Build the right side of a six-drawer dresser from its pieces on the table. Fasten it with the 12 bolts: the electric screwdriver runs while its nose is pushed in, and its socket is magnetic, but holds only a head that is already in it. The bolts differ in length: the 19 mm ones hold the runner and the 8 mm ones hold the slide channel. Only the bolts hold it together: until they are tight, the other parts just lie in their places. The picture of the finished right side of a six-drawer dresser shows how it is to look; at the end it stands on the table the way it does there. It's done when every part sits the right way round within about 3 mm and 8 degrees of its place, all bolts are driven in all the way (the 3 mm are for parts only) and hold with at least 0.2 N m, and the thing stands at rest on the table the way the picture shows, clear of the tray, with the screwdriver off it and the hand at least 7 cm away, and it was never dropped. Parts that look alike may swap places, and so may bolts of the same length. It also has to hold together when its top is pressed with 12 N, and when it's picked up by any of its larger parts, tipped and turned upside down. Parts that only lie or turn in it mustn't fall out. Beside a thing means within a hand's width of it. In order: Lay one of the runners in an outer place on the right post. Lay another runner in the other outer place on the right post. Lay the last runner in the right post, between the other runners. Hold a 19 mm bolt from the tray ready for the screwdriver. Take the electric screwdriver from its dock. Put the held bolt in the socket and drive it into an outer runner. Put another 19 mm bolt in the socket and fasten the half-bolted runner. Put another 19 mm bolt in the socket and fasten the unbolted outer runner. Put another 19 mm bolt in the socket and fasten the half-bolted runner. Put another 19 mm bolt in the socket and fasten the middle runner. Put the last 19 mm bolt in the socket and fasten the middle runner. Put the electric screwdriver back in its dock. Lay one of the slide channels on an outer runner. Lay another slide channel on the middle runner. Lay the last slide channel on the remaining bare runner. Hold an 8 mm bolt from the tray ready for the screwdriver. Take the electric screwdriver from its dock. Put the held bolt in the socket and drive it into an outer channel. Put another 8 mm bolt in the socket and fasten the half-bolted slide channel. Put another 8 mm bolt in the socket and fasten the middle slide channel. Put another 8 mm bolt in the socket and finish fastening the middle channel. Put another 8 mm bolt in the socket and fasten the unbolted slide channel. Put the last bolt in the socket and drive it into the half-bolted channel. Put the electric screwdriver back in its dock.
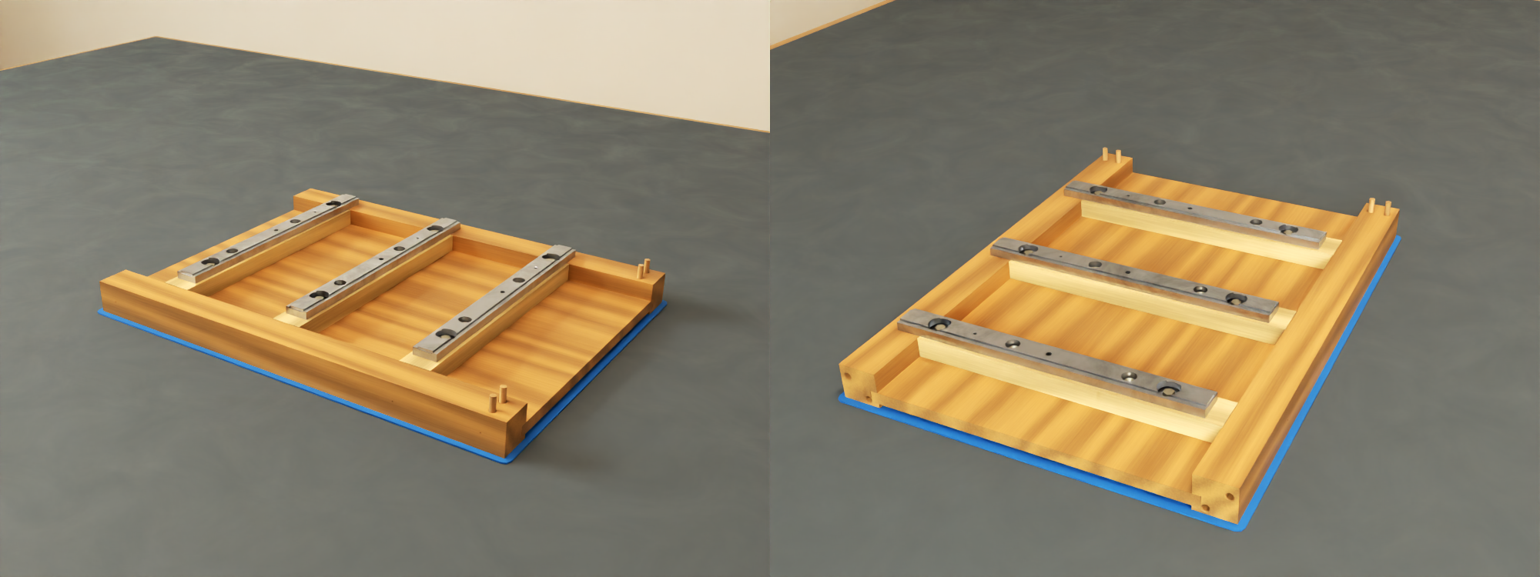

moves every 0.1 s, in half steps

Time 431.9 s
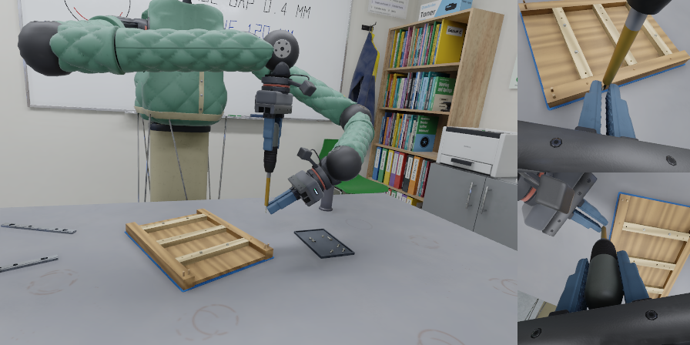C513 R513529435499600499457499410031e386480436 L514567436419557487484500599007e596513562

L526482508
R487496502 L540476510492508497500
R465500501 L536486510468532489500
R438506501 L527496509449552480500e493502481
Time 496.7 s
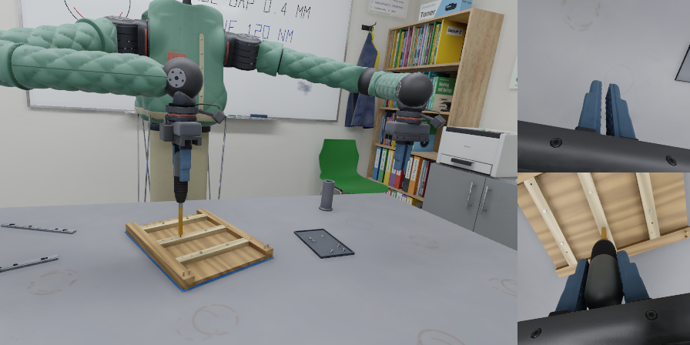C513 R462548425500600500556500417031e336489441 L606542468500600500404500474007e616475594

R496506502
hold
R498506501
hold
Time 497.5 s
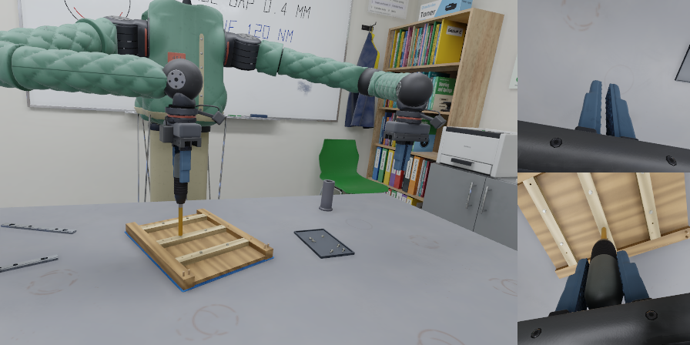C513 R462549425500600500556500417031e336489441 L606542468500600500404500474007e616475594

hold
hold
R496506502
hold
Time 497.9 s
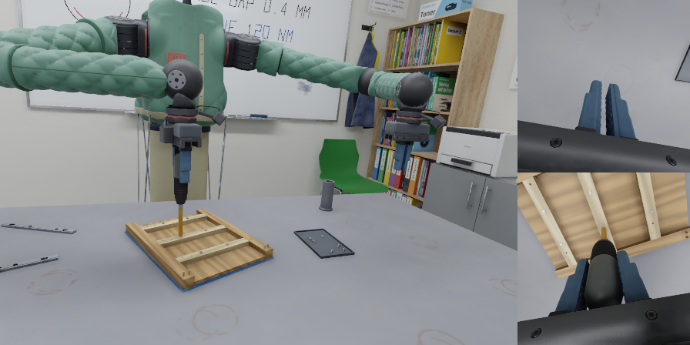C513 R462549425500600500556500417031e336489441 L606542468500600500404500474007e616475594

R496506502
hold
hold
R498508501
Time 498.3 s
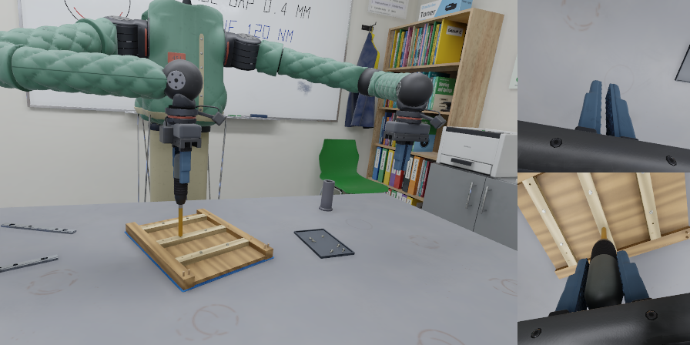C513 R462549425500600500556500417031e336489441 L606542468500600500404500474007e616475594

hold
hold
hold
hold
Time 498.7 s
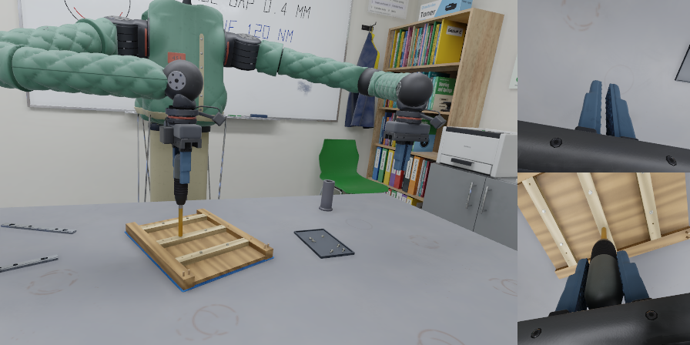C513 R462549425500600500556500417031e336489441 L606542468500600500404500474007e616475594

hold
hold
hold
hold
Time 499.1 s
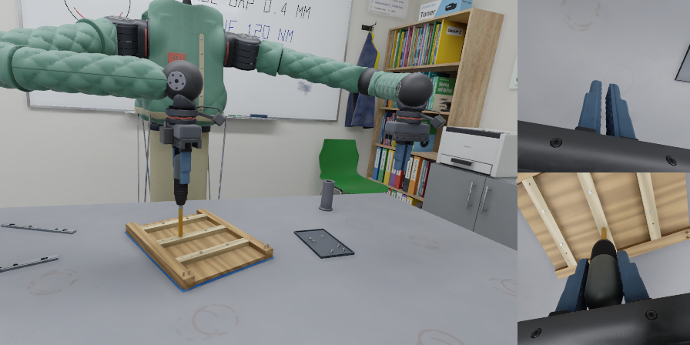C513 R462550425500600501556500417031e336490441 L606542468500600500404500474007e616475594

hold
R497506504
hold
R496506502
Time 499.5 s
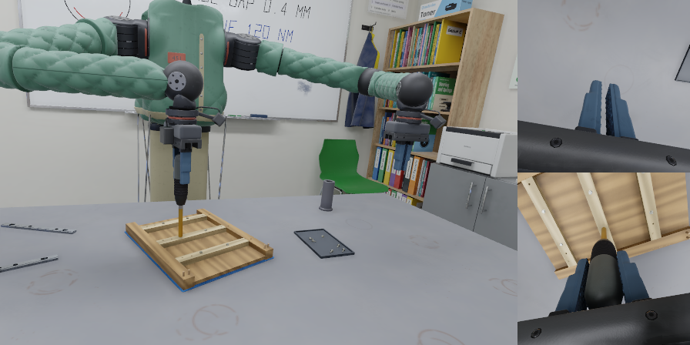C513 R462550425500600500556500417031e336490441 L606542468500600500404500474007e616475594

hold
R498508501
hold
hold
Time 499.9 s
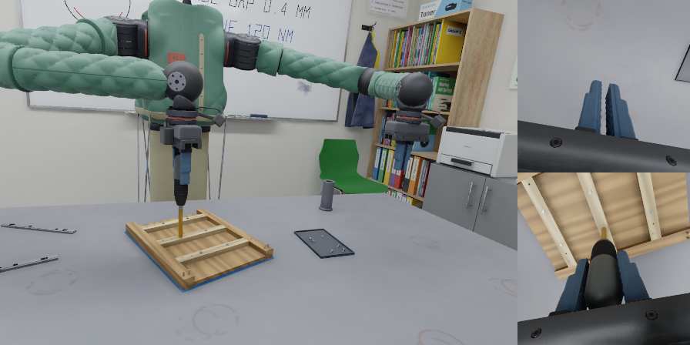C513 R462550425500600500556500417031e336490441 L606542468500600500404500474007e616475594

hold
R496506502
hold
hold
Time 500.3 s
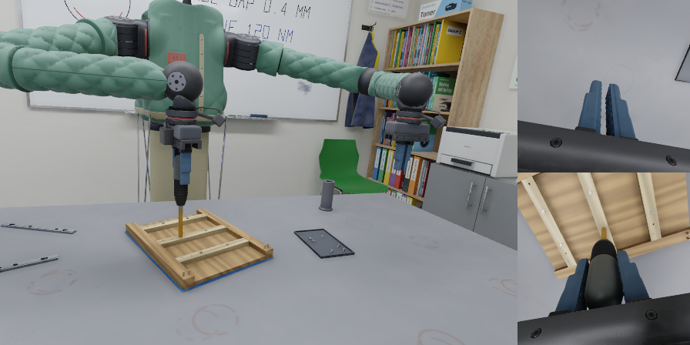C513 R462550425500600500557500418031e336490441 L606542468500600500404500474007e616475594

hold
hold
hold
R496508502
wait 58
R498500501
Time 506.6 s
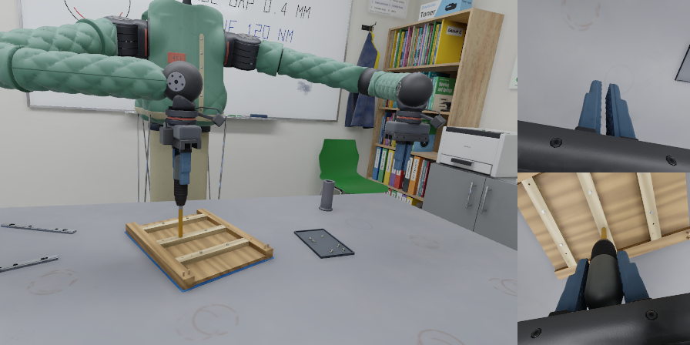C513 R462550425500600500556500417031e336490441 L606542468500600500404500474007e616475594

R498486501
R499466503
R500448504
R518440520500512500500
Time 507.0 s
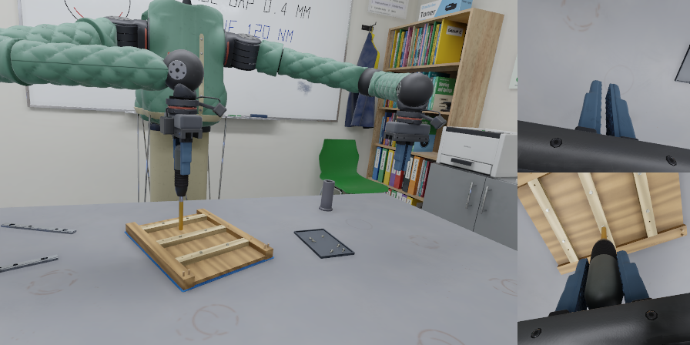C513 R463543425500600500555500417031e336487441 L606543468500600501404500474007e616475594

R546450545500528500500
R567462561500540500500
R577472565500544500500
R580478566500546500500
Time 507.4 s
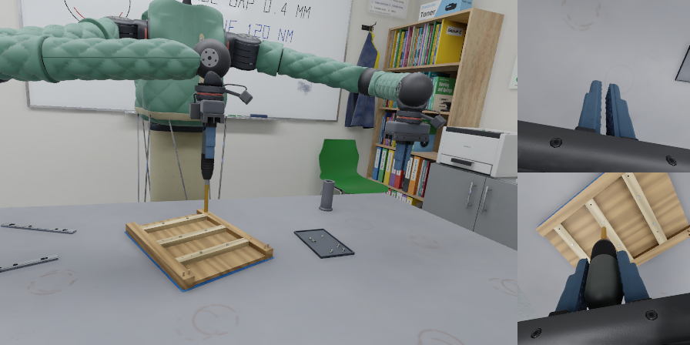C513 R478536438500600500529500404031e349487438 L606542468500600500404500474007e616475594

R584480569500548500500
R581480568500546500500
R580478570500546500500
R579478569500546500500
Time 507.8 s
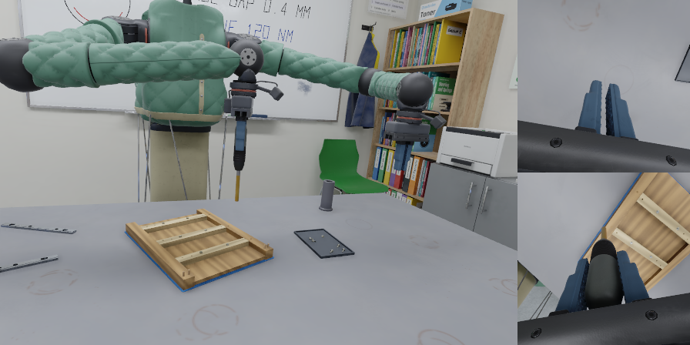C513 R496532452499600500494500400031e368490437 L606542468500600500404500474007e616475594

R583480567500546500500
R582480565499546498500
R577480565499548498500e598492511
R575480564500548500500e596476510
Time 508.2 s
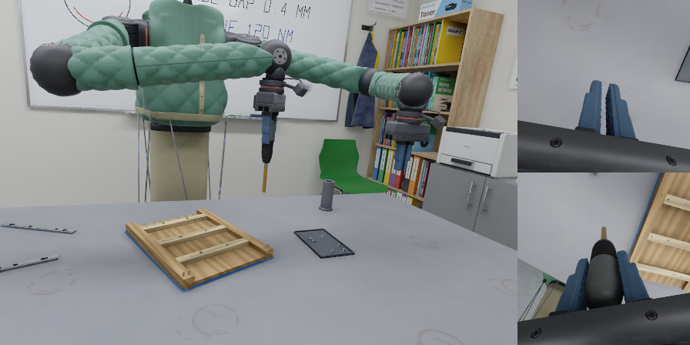C513 R514529466500600500460500408031e389491439 L606542468500600500404500474007e616475594

R576480566500546500500
R576480566500546500500
R577480570499546498500e601496527
R579476569499548498500e600464523
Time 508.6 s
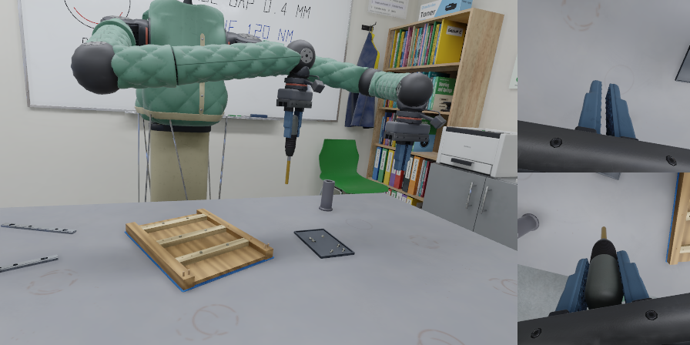C513 R531526480500600500431500427031e409488443 L606543468500600500404500474007e616475594

R580476570500548500500e600462528
R580474570500546500500
R578478571500546500500
R577476570499548498500e598492548
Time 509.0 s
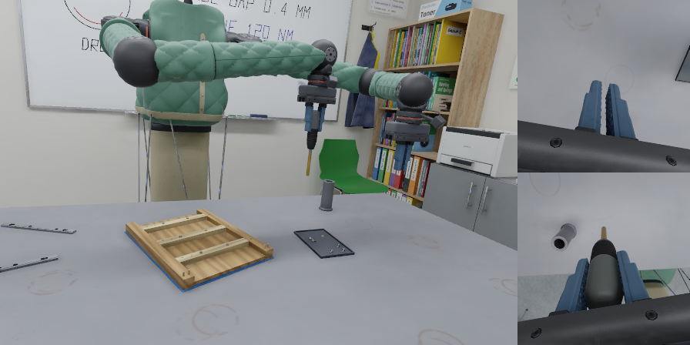C513 R548521495499600500410499456031e429483450 L606543468500600500404500474007e616475594

R578476571499548498500e597462545
R574478567499546498500
R573480565499544498500
R553500550502534499500
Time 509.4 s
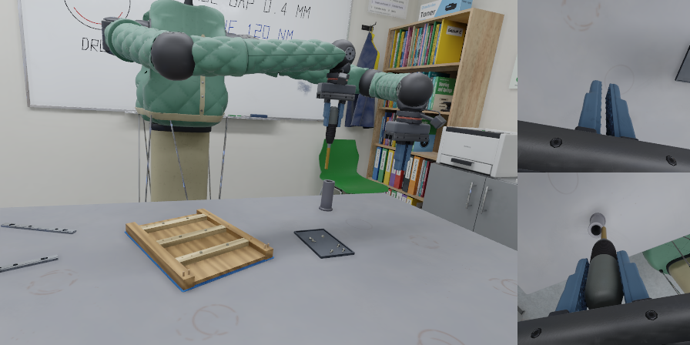C513 R565518509500600500401500487031e447477460 L606542468500600500404500474007e616476594

R527522529500518500500
R507526510499506498500
R499510503
hold
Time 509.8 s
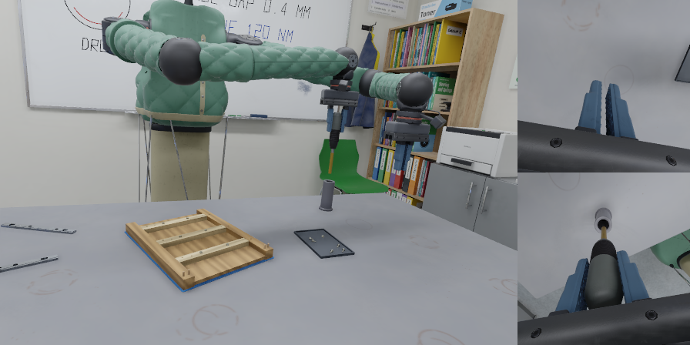C513 R567523511500600500400500493031e451480463 L606542468500600500404500474007e616476594

R496496502
hold
hold
hold
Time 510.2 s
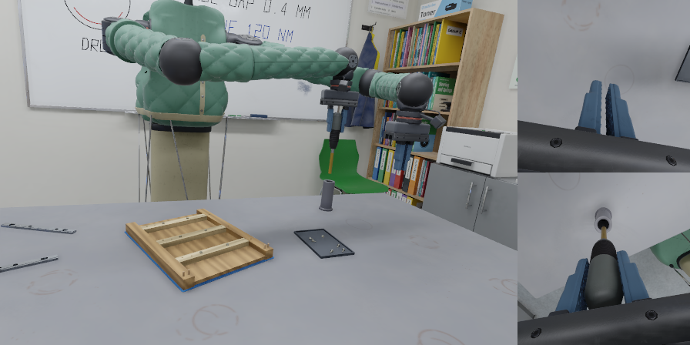C513 R567523511500600500400500492031e451480463 L606542468500600500404500474007e616476594

hold
hold
hold
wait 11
R498510501
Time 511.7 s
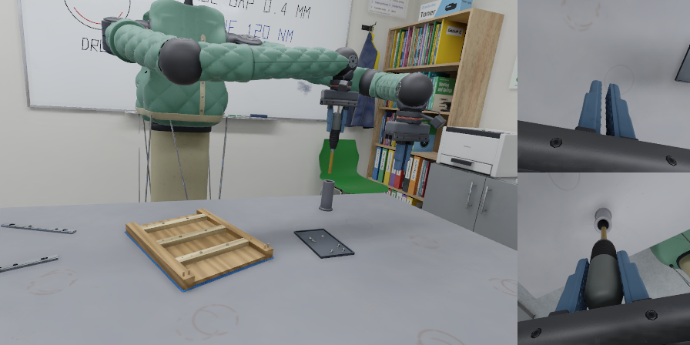C513 R567523511500600500400500492031e451480463 L606542468500600500404500474007e616476594

R498538501
R498562501
R498572501500500500500
R496572502
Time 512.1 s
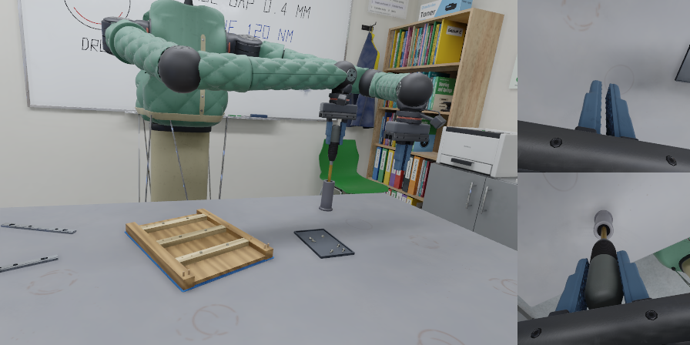C513 R568535511500600500400500492031e450485464 L606543468500600500404500474007e616476594

R496568502
R496560500
R496542502
R496528502
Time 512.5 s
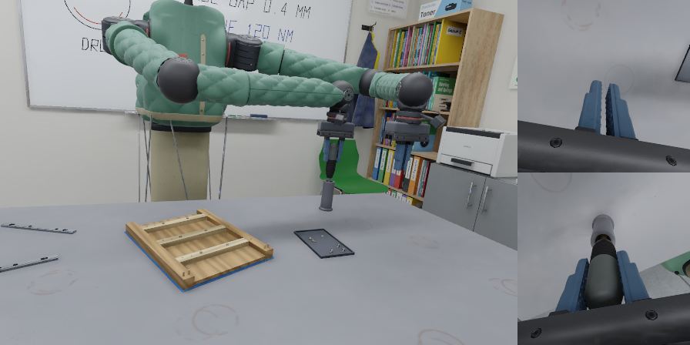C513 R567549511500600500400500492031e449492466 L606542468500600500404500474007e616476594

R499522503
R499514503
hold
R496498502
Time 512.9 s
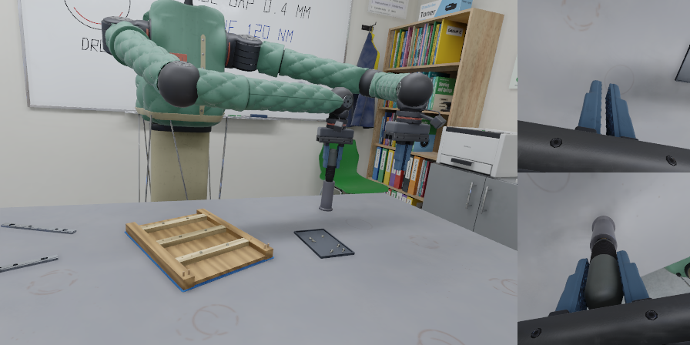C513 R568553511500600500400500492031e449494466 L606542468500600500404500474007e616476594

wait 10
R496498502
hold
R496498502
hold
R496498502
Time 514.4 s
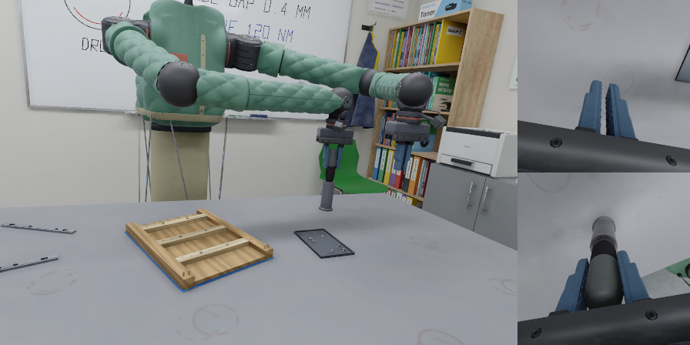C513 R568553511500600500400500492031e449494466 L606542468500600500404500474007e616476594

hold
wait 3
Re511494510
R496498502
hold
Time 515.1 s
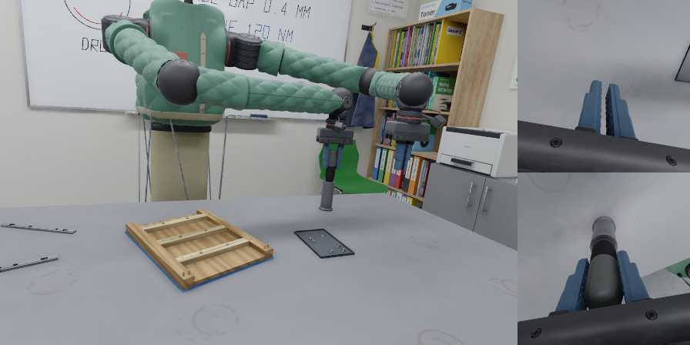C513 R568553511500600500400500492031e449493466 L606542468500600500404500474007e616475594

R496500502
hold
R495498503
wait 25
R496498500501500502527
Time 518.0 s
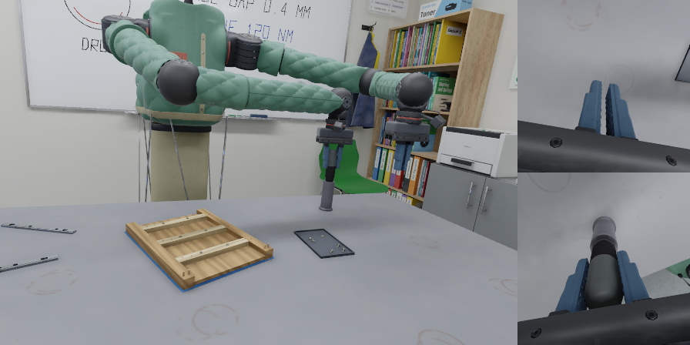C513 R568553511501600500400501492031e449493466 L606542468500600500404500474007e616475594

hold
hold
hold
R496496502
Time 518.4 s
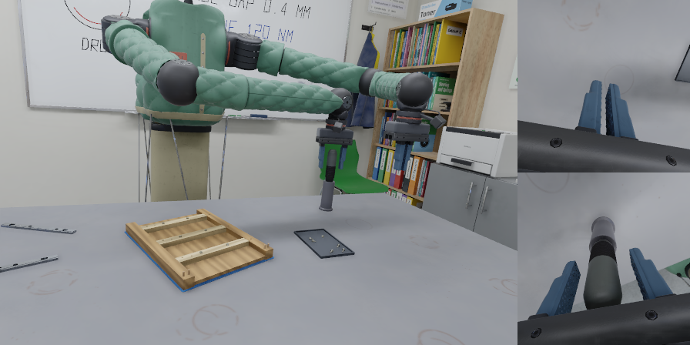C513 R567554511500600500400500492058e449493466 L606542468500600500404500474007e616475594

hold
hold
R498476501
R498446501
R496418502500500500503
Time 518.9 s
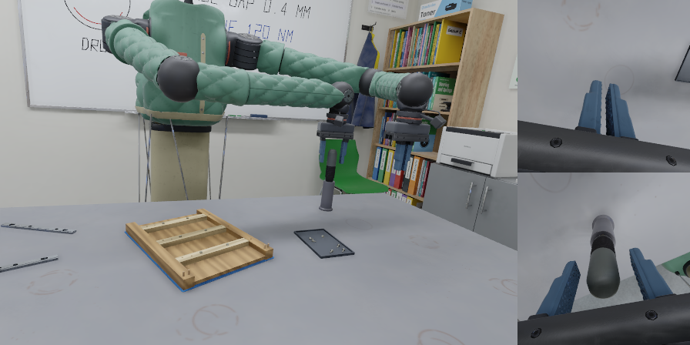C513 R567547511500600500400500492058e449490465 L606543468500600500404500474007e616475594

R495400503500500500497
R478404495500496500500
R455420484500492500493
R428448474500488500500
